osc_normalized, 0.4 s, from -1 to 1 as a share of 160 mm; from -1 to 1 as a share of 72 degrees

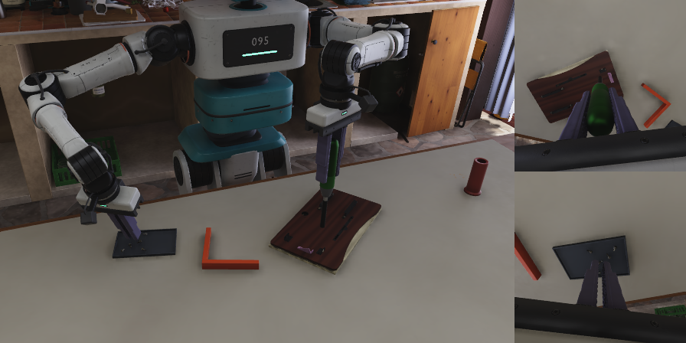R 331 -412 49, -24 28 -93, -64 -76 -7, 8. L 520 -4 226, 0 0 -100, 34 -94 0, 32. Base. Camera 1269 -531 774, -77 37 -52, 42 91 2

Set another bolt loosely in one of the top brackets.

[-0.033, -0.109, -0.093, -0.035, 0.022, -0.062, 0.86, 0.000, 0.000, 0.000, 0.000, 0.000, 0.000, 0.99, 0.000, 0.000, 0.000]
